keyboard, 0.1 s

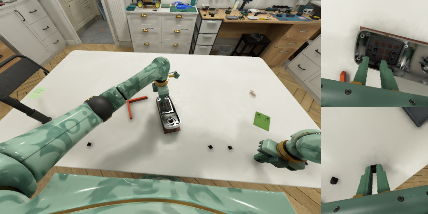R 438 520 81, -1 100 0, 78 0 -62, 10. L 7 482 395, 3 100 0, 22 0 -97, 24. Base. Camera 1311, 0 82 57, 100 0 0

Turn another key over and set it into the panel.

R> a7 r17 w5 e1 j2 x3 L> d1 r13 s4 e1 l5
